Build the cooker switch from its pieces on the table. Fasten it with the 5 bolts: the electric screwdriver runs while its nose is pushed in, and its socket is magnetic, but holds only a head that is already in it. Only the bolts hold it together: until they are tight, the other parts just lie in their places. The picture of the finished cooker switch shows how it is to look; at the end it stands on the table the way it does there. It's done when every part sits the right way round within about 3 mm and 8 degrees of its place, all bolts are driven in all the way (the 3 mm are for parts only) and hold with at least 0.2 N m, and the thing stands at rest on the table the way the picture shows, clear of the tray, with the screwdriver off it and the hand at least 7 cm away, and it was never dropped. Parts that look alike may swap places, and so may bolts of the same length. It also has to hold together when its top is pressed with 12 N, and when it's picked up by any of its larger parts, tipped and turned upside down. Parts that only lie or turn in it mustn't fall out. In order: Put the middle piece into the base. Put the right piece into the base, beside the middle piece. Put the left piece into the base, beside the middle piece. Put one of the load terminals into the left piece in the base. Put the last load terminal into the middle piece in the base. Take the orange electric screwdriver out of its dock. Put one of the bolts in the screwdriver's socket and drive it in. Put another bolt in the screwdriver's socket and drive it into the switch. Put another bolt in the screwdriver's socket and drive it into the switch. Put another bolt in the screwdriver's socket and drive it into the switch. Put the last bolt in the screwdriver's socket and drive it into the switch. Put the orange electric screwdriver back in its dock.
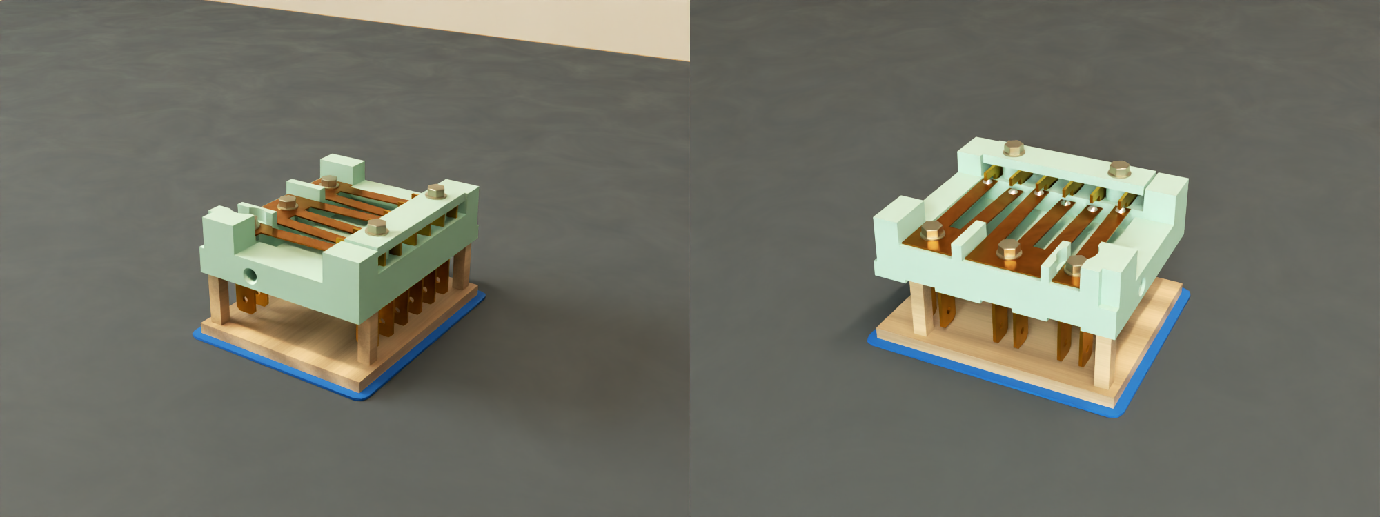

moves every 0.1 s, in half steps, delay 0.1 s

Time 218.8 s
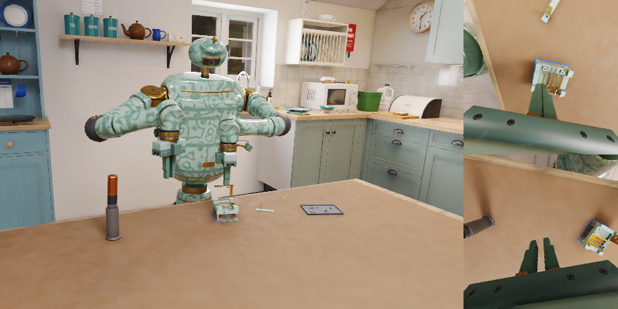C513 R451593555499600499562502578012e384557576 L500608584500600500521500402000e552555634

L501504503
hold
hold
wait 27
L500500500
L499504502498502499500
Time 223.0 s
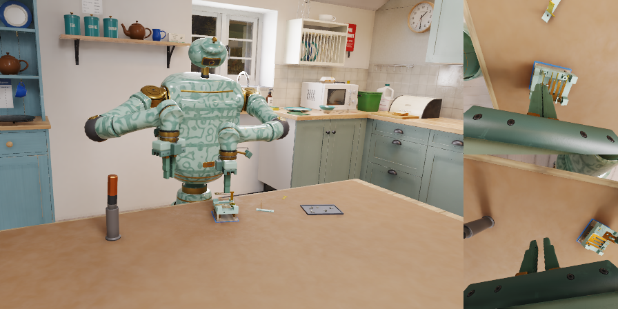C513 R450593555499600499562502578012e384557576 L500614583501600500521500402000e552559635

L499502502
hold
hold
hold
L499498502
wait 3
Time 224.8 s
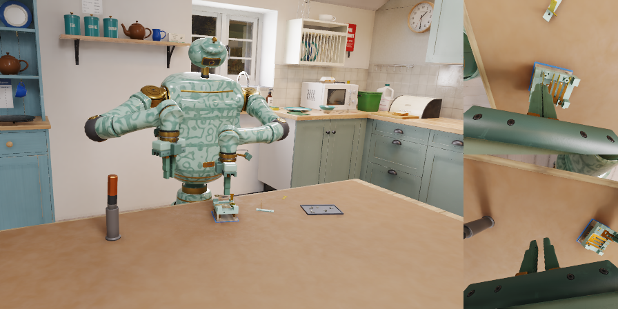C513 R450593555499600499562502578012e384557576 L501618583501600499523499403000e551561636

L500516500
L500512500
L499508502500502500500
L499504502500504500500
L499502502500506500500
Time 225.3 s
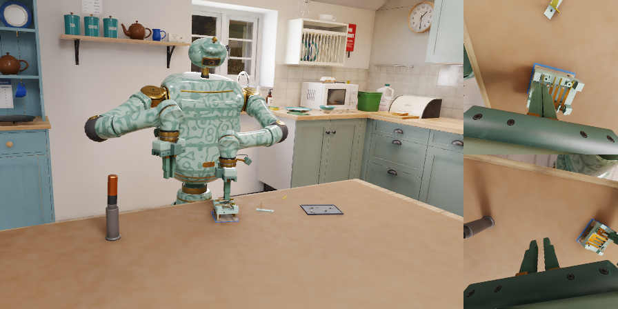C513 R450593555499600499562502578012e384557576 L500621583501600499523499403000e551563636

L498500504500508500500
L498500504500506500500
L499500502500504500500
L500502500
L500502500500498500500
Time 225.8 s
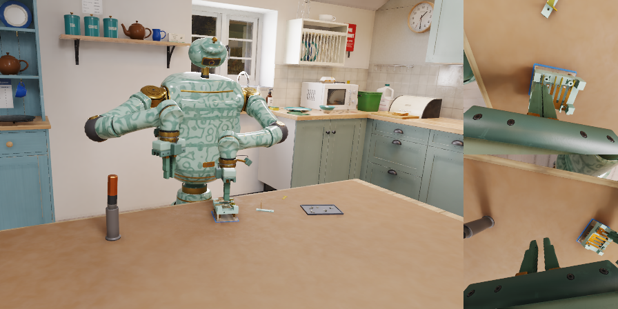C513 R450593555499600499562502578012e384557576 L500622584501600499518499402000e551563636

L502502501
L502502501500496500500
hold
hold
hold
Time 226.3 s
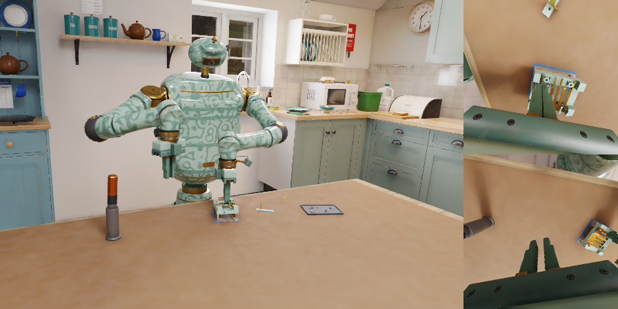C513 R450593555499600499562502578012e384557576 L500622583501600499521499402000e551564636

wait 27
L501500503
L501502503
L501504503500498500500
L499506502500498500514
L501504503500500500508
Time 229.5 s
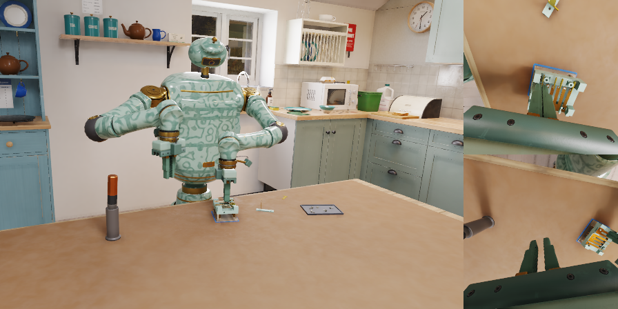C513 R450593555499600499562502578012e384557576 L500622583500600499521499402000e551564636

L500506504
R501498503
hold
L500502504
L498502504
hold
L497502503
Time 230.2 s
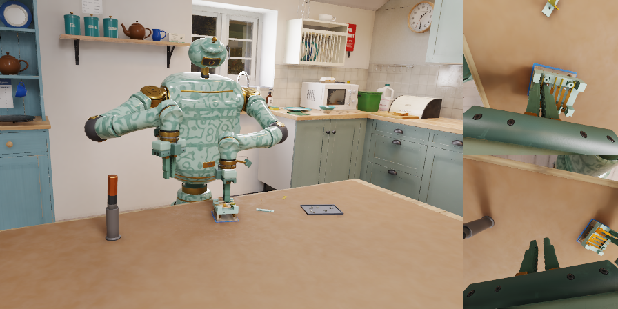C513 R451593555499600499562502578012e384557576 L500623583500600499521499402005e551564636

L495498502
L495490502
L497474501
L501466503500500500540
L504466502
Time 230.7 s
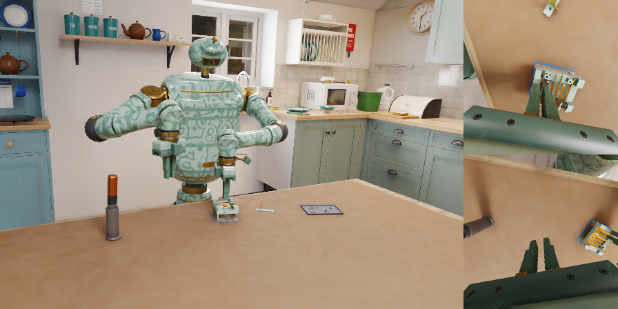C513 R451593555499600499562502578012e384557576 L500617584501600499521499402035e551561636

L504474502
L502488501
hold
hold
hold
hold
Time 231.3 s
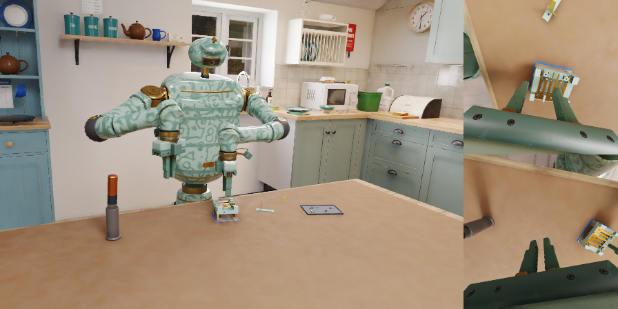C513 R451593555499600499562502578012e384557576 L500615584501600499521499402046e552559635

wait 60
R509498504502510496500 L511500511500494500500
R523498508503526488500 L527502524500488500500e532508516
R541498511506544481500 L546506539500480500500
R556496511509562473500e508520501 L567510553500474500500
R565496511514574471500 L576508561500470500500
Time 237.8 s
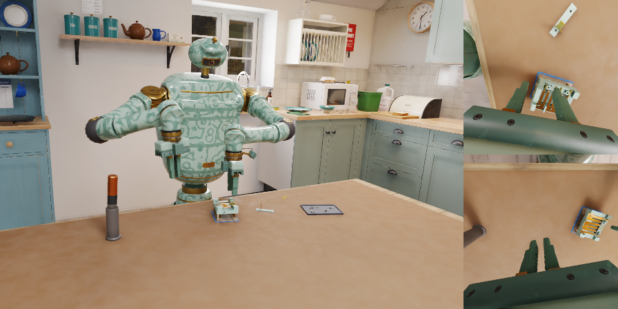C513 R459593557512599501583489555012e385559576 L510616591501600499535498406046e563560641

R571496513520574469500 L575506565502468501500
R571492511524574469500 L576506565502466501500
R570490510529574469522 L580510567502466501500
R568490509532572470500 L583512566502466501500
R566490509536568472500 L584512564502468501500
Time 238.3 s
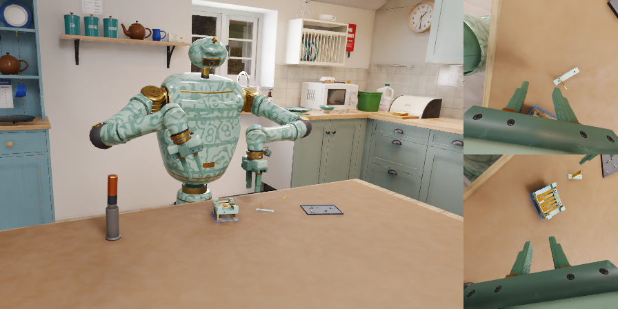C513 R478591560541591506590460485034e388564577 L531619608500600498561499421046e583559660

R566490509542566472500e517532507 L584510564502468501500e552500587
R565488511545564471500 L582508563502468501500
R568488514549562473500 L580508563503468499500
R570486515553558473500 L581508561503466499500
R568488514557556474500 L571510552502470501500
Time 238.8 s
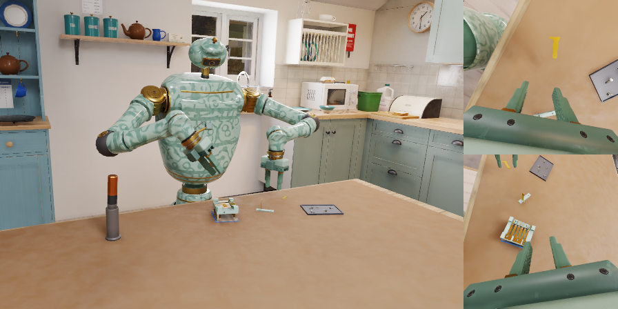C513 R496588563567573510551464422034e394572578 L554621625500600500582499443046e595558684

R568490514559552473500 L554508541500478500500
R561492511553542477500 L534504528501488498500
R545494506543532481500 L514502513
R526496505526518489500
R509500504511508496500 L498500499500500500500
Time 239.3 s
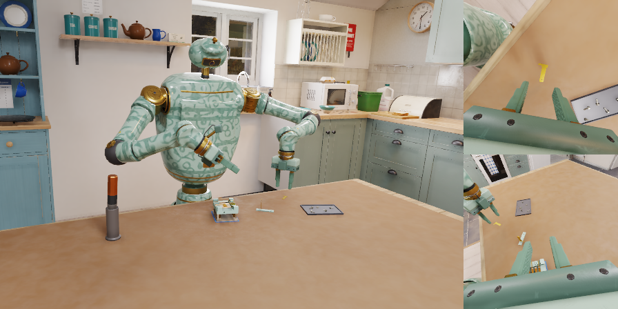C513 R510587565582556512516497401034e400580581 L562623631501600500588499452046e597556694

hold
hold
hold
hold
hold
hold
R500498500
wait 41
L501504503
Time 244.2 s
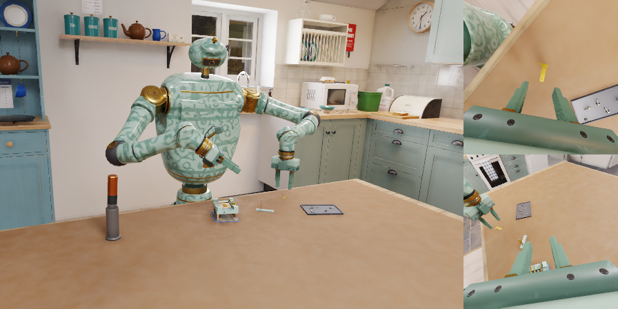C513 R510587565583555511515498401034e400580581 L562623631500600500588499453046e597556693

L503512503500498500476
L507524503500496500500
L507532503500494500500
L504536506
L501534507500496500500
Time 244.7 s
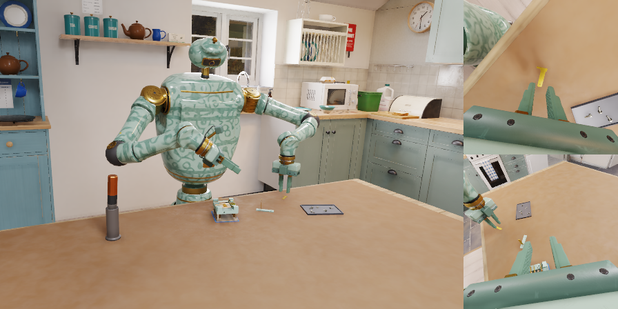C513 R510587565583555511515498401034e400580581 L563631632500600500590500456022e597559695

L500530504
L502524501
L502518501
L500510500
hold
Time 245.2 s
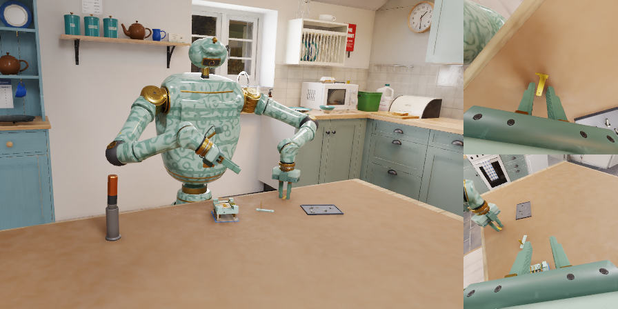C513 R510586565583555511515497401034e400580581 L564635632500600500590500456022e596562695

hold
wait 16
L500506500500500500478
hold
hold
hold
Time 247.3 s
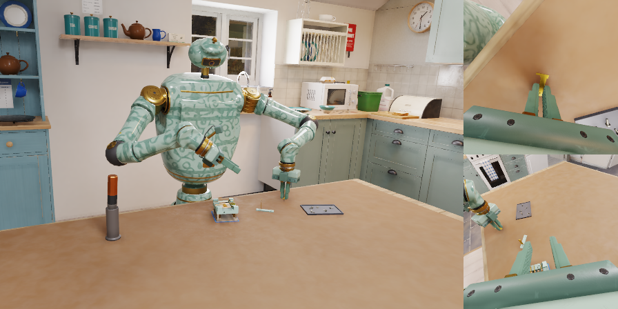C513 R510586565583555511515497401034e400580581 L564635632500600500590500456009e596562695

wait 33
R503504503 L499504502
R513512510496502498500 L497498501
R527522518493504497500 L497486501
R539532525489508495500 L499466502
R545536526489508495500 L497450501499496502500
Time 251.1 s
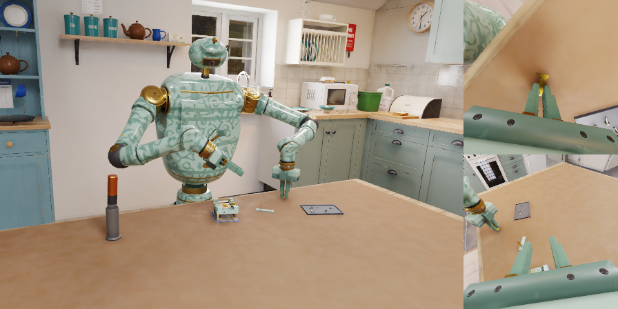C513 R516591568584554506512492401034e403584584 L563632632500600500590500456009e596560695

R543532521493506497500e537536525 L492438492499490502500
R537524511 L485434478499478506500
R528520506498502499500 L480436461500460511500
R520512504 L476446444502442516500
R510506502 L470462428502430520500
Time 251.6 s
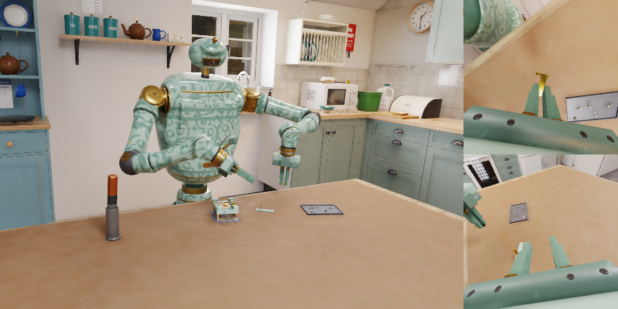C513 R525598572585553502509489401034e411590588 L559616625493600499599507485009e597554689

R502500501 L464474417503422523500
L462482416506418527500
L463486414510416528500
L463484414514416528500
L462482412517418527500
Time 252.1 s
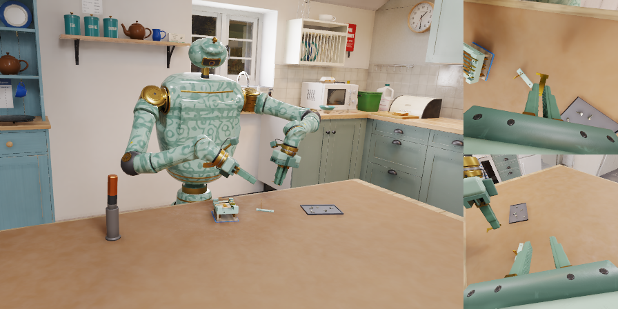C513 R525598572585553501509489401034e411590588 L550610602472596494577526558009e592553672

L460482411519420528500
L459484413522420529500
L459484413526422531500
L463486419529428530500
L472488434525444524500
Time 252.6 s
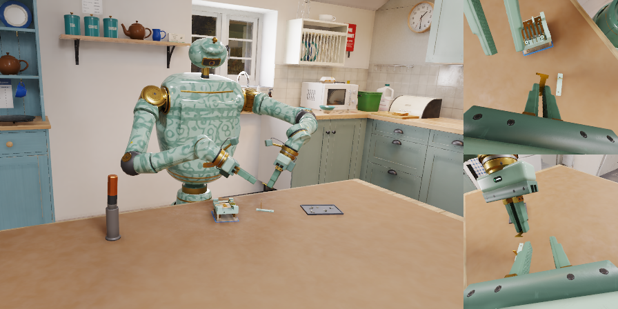C513 R525598572585553501509489401034e411590588 L539606579453587489511518598009e582552655

L483490454515462515500
L492494477507480509500
hold
hold
hold
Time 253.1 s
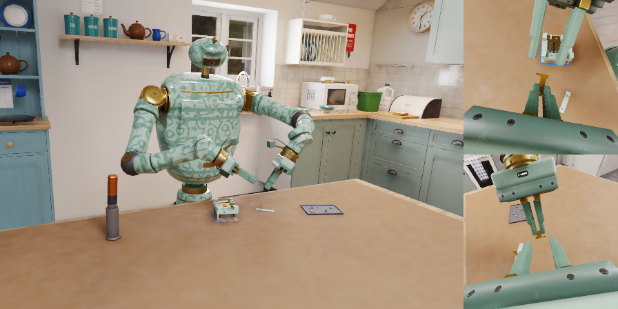C513 R525598572585553502509489401034e411590588 L536605573448584487493511599009e578552651

hold
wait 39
R504502500
R511504500
R517508501
R521510502
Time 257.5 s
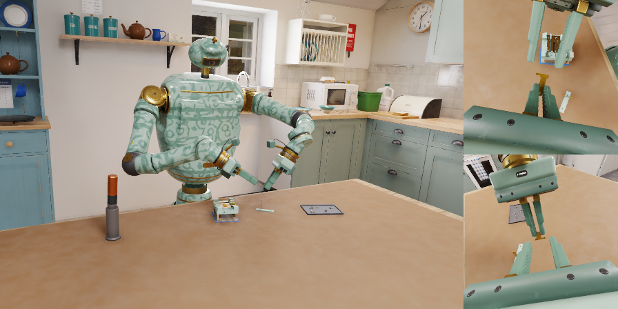C513 R528599572585553502509489401034e413591588 L536605573448584487493511599009e578552651

R518510503
R514508502
R509504499
R504502500
R502500501
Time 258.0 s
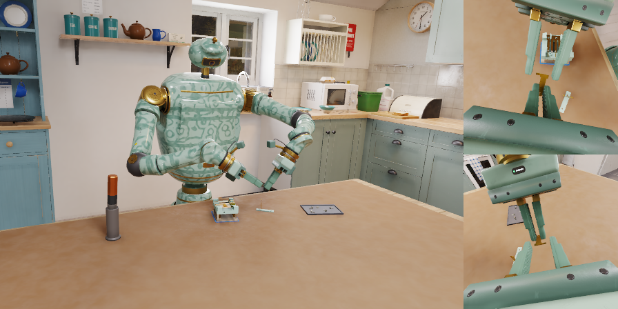C513 R531601572585553502509489401034e417592589 L536605573448584487493511599009e578552651

hold
R499498502500500500466
hold
hold
hold
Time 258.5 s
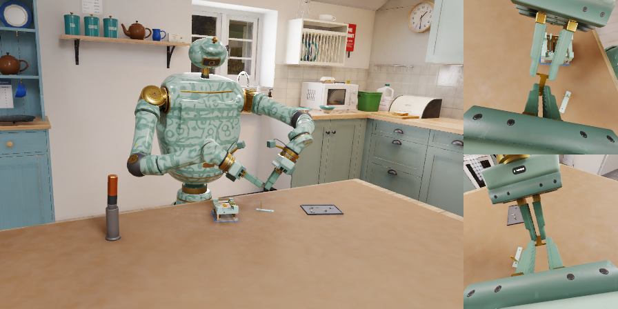C513 R531601572585553502509489401021e417592589 L536605573448584487493511599009e578552651

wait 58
L499500502501500498515
L499500502501500498513
hold
hold
hold
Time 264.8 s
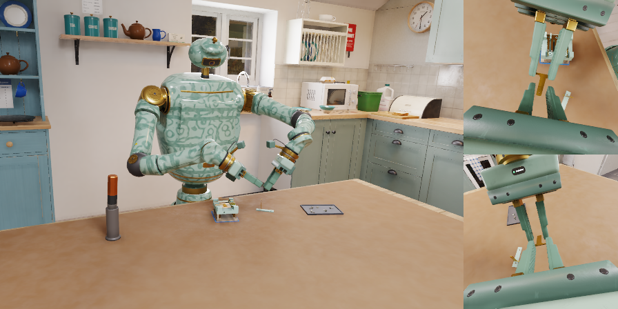C513 R531601572585553502509489401021e417592589 L536605573448585487493511599022e578551651

hold
L502494501
L506488502
L515476506
L524462510
R495500502505504504500 L537454525500500496500
R487500505516510513500 L546456544503500488500
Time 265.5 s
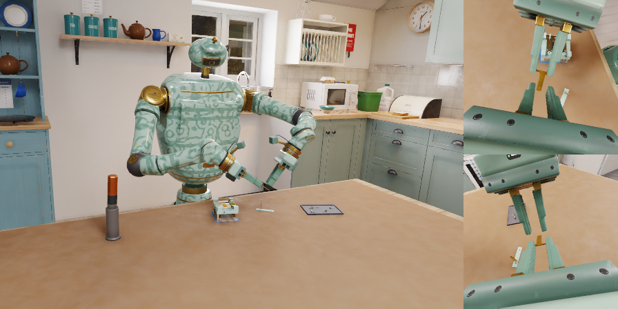C513 R531601572585553502509489401021e417592589 L540599575449585487493511599022e582547654

R478500510528520525500 L557468566505500483500
R471502516539532536500 L562486583508500477500
R466504518545540543500 L565498593507500473500
R462504517544546545500 L566500594508500471500
R462502517540550543500 L565500591510500472500
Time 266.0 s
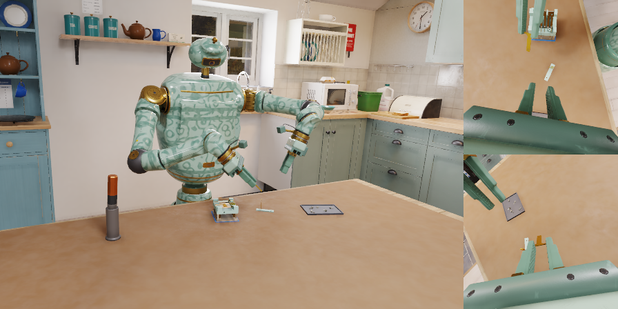C513 R523602575564577501475522406021e420584582 L558593597470595491494508600022e593539671

R462500517536552544500 L564498590510500472500
R462500517530554546500 L565498593510502472500
R462500518526556546500 L565498593510502472500
R462502518522560544500 L558498584508500475500
R459504515518562545500 L543498566507500479500
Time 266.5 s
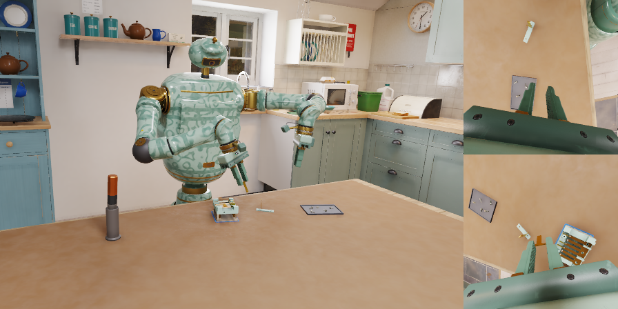C513 R514603579532595500427525436021e428570574 L574593619492600497495502600022e599534691

R461510514512558542500 L526500541504500486500
R467520510507550535500 L509500519502500494500
R478528506504536526500e520486498 L504500506
R488528503503520514500
R495522502
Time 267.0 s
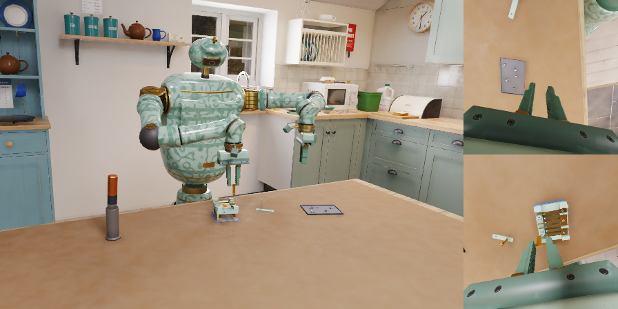C513 R506608582502600500403502476021e434562572 L579593626500600499495501600022e600533695

L497498501
hold
R499498502
hold
hold
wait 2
